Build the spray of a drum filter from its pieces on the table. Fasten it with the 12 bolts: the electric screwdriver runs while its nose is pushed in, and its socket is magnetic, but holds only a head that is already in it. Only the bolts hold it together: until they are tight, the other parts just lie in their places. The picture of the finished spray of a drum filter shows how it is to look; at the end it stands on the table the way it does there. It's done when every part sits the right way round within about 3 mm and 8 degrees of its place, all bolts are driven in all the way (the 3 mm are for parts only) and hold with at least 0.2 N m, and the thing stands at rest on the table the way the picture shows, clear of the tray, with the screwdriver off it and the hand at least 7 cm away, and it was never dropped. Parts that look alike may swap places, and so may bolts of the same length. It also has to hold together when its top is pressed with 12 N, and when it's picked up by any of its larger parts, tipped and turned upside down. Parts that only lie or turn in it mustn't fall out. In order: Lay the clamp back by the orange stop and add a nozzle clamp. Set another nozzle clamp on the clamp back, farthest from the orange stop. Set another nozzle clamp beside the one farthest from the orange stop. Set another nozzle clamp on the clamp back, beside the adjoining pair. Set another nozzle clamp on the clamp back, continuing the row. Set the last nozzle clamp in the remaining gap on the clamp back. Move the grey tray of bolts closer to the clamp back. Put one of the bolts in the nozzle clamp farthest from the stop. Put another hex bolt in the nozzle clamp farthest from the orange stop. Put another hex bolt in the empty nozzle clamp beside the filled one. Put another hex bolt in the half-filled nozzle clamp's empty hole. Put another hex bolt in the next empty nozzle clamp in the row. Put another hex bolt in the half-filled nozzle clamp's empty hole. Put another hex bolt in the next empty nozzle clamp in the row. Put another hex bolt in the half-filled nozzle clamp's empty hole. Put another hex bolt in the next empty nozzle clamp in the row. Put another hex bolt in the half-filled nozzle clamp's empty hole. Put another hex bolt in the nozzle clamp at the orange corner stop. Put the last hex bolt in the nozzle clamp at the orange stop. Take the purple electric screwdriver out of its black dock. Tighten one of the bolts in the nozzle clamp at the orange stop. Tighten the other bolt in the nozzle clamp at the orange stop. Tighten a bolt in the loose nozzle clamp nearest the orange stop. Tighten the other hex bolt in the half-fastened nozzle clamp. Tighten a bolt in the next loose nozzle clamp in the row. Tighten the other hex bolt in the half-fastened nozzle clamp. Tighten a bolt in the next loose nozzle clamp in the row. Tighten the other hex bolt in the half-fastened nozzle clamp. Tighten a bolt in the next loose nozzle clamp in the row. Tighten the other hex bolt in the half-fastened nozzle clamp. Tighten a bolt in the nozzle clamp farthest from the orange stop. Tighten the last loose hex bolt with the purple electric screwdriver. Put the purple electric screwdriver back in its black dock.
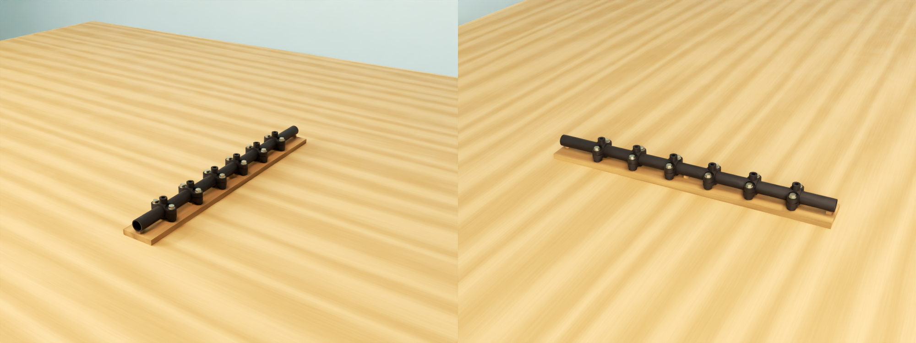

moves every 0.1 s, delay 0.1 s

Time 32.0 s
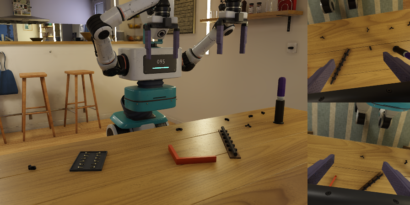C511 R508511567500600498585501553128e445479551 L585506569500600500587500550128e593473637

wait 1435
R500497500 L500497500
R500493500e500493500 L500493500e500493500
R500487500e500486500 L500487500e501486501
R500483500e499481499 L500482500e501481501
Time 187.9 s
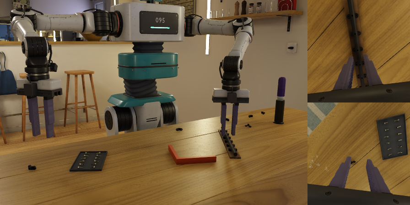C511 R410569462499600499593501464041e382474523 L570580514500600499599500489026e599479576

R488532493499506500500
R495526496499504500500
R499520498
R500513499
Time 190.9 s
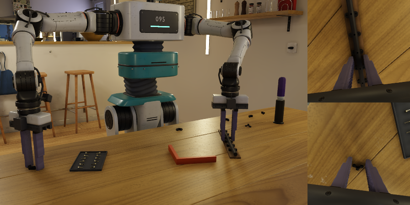C511 R406589460499600500590500456029e388477516 L570586514501600500599499488013e597482575

hold
hold
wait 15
L500499500
L500494500
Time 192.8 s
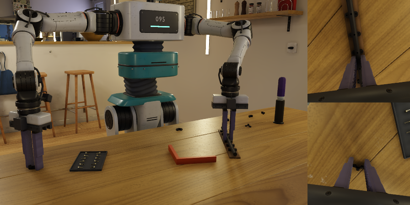C511 R406589460499600500590500456029e388477516 L570586514501600500599499488012e597482575

L499486500500499500500
L493476501500497500500
L484472502501493500500
L471478502501488500500
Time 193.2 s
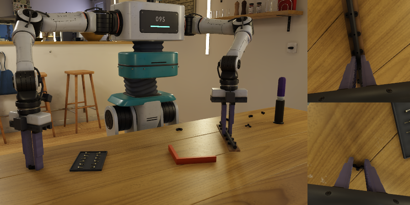C511 R406589460499600500590500456029e388477516 L565576515501600500600499496012e598477575

L460488503500484500500
L455496504500482500500
L453499504500482501500
L452500504500482501500
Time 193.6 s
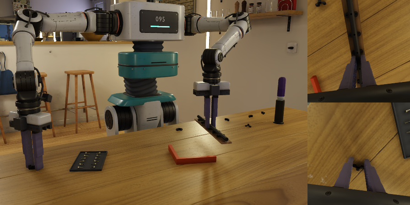C511 R406589460499600500590501456029e388477516 L548574516501600500598499520012e591475569

L453500504500481501500
L453500504500481500500
L453501503500482500500
L455504503500482501500
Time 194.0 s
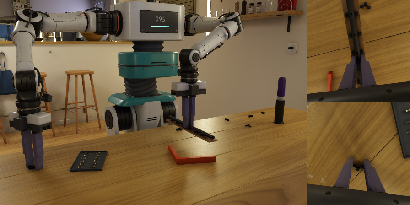C511 R406589460499600500590501456029e388477516 L527574518501600500588499547012e579476563

L460508503500483501500
L471516502500487500500
L483522501500492500500
L492521501
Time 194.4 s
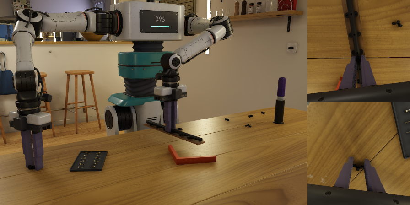C511 R406589460499600500590500456029e388477516 L514581519501600501577499563012e569481559

L498516500
L500511499
L500506500
L500502500
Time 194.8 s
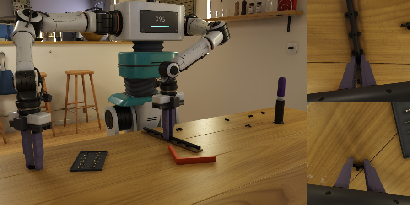C511 R406589460499600500590500456029e388477516 L514586519501600501577499564012e568485559

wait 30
L500501500500499500514
hold
hold
hold
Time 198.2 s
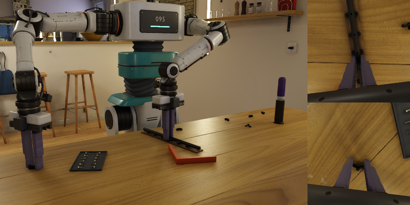C511 R406589460499600500590500456029e388477516 L514586519501600500577499564013e568485559

hold
hold
R500498500 L500499500
R500494500 L500496500
R501487500500499499500 L500493500
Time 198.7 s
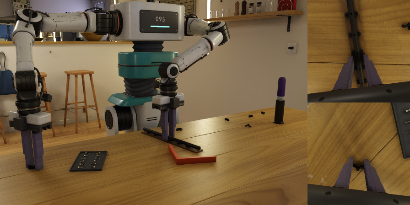C511 R406588460499600500590501456029e388477517 L514586519501600500576499564026e568485559

R507476503500495498500 L501489500500499501500
R514470507499491496500 L501485500501498503500
R524474512499487495500 L503484499501496505500
R533481516499484494500 L504485499501493506490
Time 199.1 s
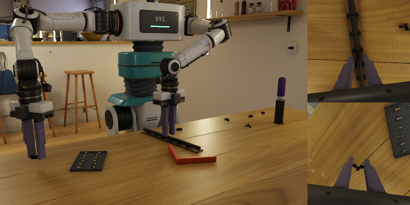C511 R411578462504600498594496465029e382475523 L514581519497600501575501566026e572482560

R538488517498483493500 L506487498502492507500
R540494519497483492500 L508488498502493507500
R541497519497483493500 L509488498502493507500
R541497519497483493500 L510488497502492507500
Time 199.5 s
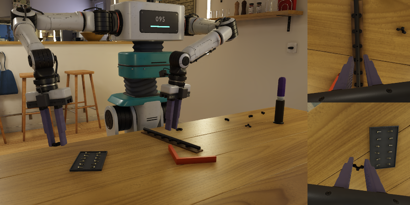C511 R430573470515599496599485494029e380475526 L518574518486599503565508575016e580480563

R541497518496483493500 L511489497503492507500
R540497518495483493500 L511489497503493508500
R540497518495484493500 L511490496503493507500
R541497518495484493500 L511491496503493507500
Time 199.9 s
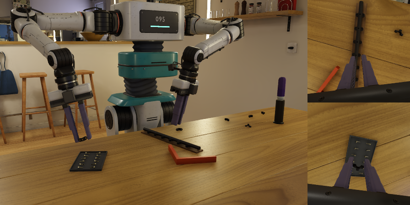C511 R445572477525597495595476518029e380475525 L522570516475597504556511582016e588481568

R542498518494483493500 L511491497504493507500
R542498518494484493500 L512491497504493507500
R541497517493484494500 L512490496503493507500
R541497517492484494500 L513491496504493507500
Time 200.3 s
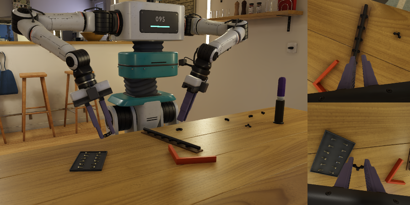C511 R464571484536593493585470544029e383475521 L528566515465593506546511588016e593482572

R542497518492485494500 L512492497504493507500
R542497518492485494500e515501484 L512493497504493507500
R541497518492485494500 L513492496505493507500
R541497517491485493500 L513491496505493507500
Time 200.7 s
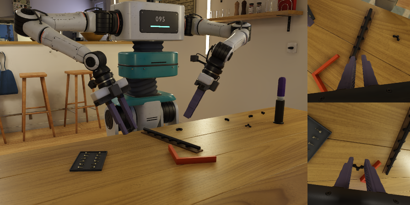C511 R485570492547588491567471569029e390476514 L534562513453588508533509594016e597485575

R541498517491485494500 L512491496505494506500
R542498516490485494500e524505481 L512492496505494506500
R542498516489486494500 L512492496505494507500e502502502
R542497516489486494500 L513491496505494507500
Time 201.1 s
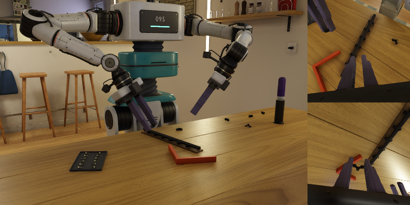C511 R501570498555583490549477584029e400479506 L539559511444583510524505597016e598486576

R542497517489486494500 L513491496505494506500
R542498516489487494500 L512494497506494506500
R541497515489488495500 L510496496506494507500
R537497514489489495500 L506499496506495506500
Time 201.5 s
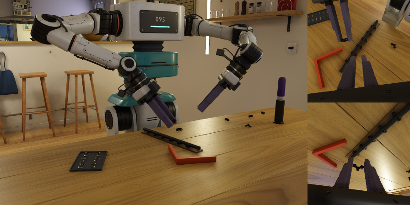C511 R523568506565575489526491596029e413486500 L545555509434574511514498599016e597488576

R531497511491491495500 L500504498504497504500
R524498508493493496500 L494509500502498502500
R515499505496496498500 L492510501
R507499502498498499500 L493507500
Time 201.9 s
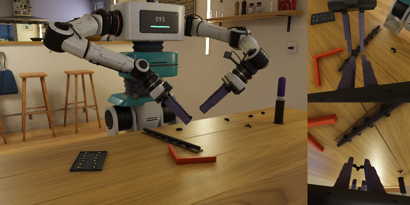C511 R533567509570571489516500599029e421490498 L544558509431571511510494599016e595491575

R502500501 L494505500
R500500501 L495505501
hold
hold
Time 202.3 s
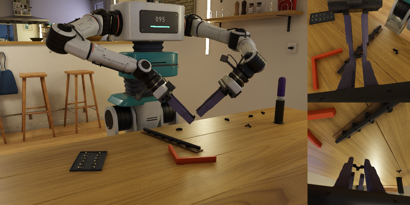C511 R535567510571570489515501599029e422491498 L542560509431571511510494599016e595492575

R500500500
hold
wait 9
L498502500
L496503500
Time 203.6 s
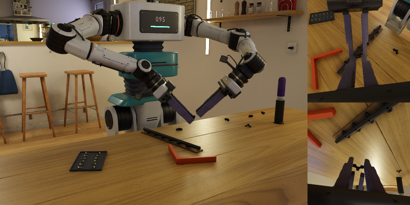C511 R535567510570570489515501599029e422491498 L541561509431571511510494599016e595492575

L493505501
L492506501500501500500
L494505500
L497503500
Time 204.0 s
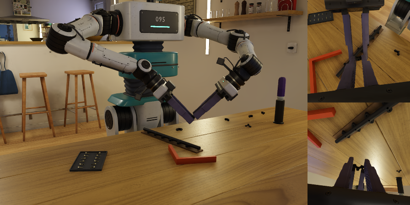C511 R535567510570570489515501599029e422491498 L538563510431571512511494599016e593493574

hold
hold
L500500500500500500484
hold
hold
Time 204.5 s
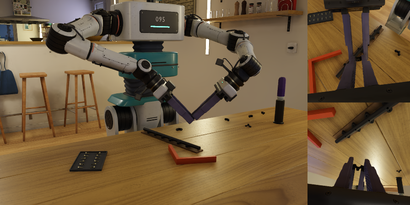C511 R535567510570570489515501599029e422491498 L538563510431571512511494599016e593494575

hold
R500500500499500500500
hold
hold
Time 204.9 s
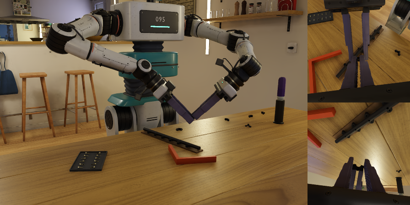C511 R535567510571570488515502599029e422491498 L538563510431571512511494599007e593494575

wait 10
R500500500500500500514
R500500500500500500512
hold
hold
hold
hold
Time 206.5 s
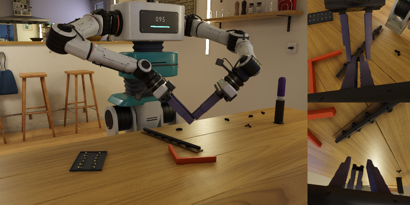C511 R535567510571570488515502599041e422491498 L538563510431571512511494599007e593494575

R498498500
R495494501
R487489500502502502500 L500499499
R477482498505505505500 L502498497
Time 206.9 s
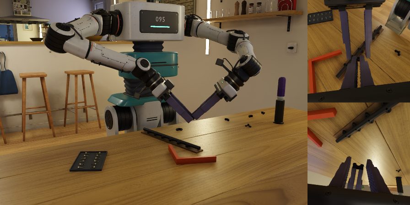C511 R532564510570571488516501599041e419488499 L538563510431571512511494599007e593494574

R467479494508507508500 L502499494498502498500
R460484489509509510500 L500502491495505494500
R456491485510511511500 L498505490492507491500
R455496482510511512500 L496507490490509489500
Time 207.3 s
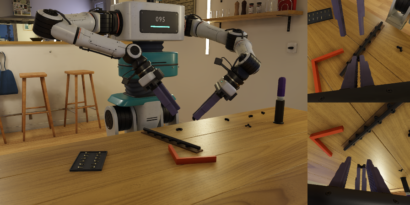C511 R512557505556582490532490594041e407477502 L538564506439579511520502598007e590491572

R455499480509512512500 L495508492490510488500
R455501479509512512500 L494507493491511488500
R455502479509512512500 L495508493492511488500
R455502478507513512500e485493511 L495508493492512488500
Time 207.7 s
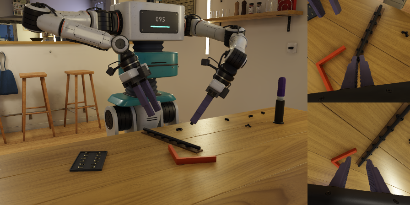C511 R494557498541591493548485586041e397473508 L536566503454588509535509593007e586488568

R455501477506513512500 L495508494492512489500
R455502477506513512500 L495509495493512488500
R456502478506514512500 L496510495494512488500
R456501478505514513500 L497509494494513488500
